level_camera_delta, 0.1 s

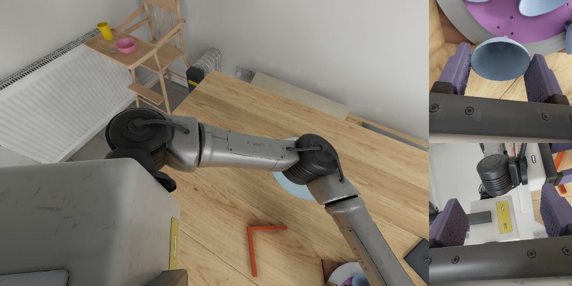R 420 375 -293, -31 8 95, 6 100 -6, 88. L 345 541 -153, 12 99 -3, -21 -1 -98, 66. Base. Camera 634, 0 87 50, 100 0 0

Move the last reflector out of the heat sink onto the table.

R500500500 L489509507499501497490
